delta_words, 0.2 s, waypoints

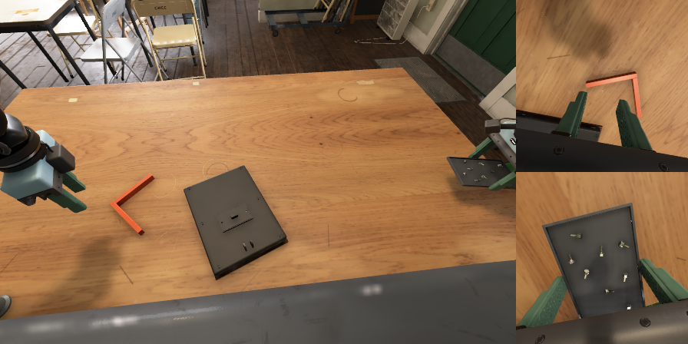R 611 474 348, 0 100 -1, 8 1 100, 96. L -353 373 212, 0 100 0, -45 0 89, 40. Base. Head -6 54. Camera 556, 0 81 59, 100 0 0

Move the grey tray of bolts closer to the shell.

R left 19 up 16 near 5 tipaway 0 close 10 L near 1 B500500500
